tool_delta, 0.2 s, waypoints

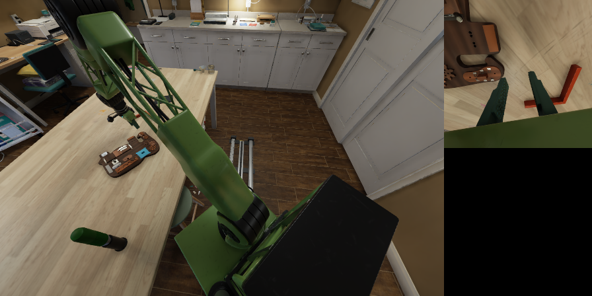R -556 662 713, 2 99 14, -84 -6 54, 40. Base. Camera 710, 0 78 63, 100 0 0

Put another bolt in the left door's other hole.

R413545524490471481500 B499501500
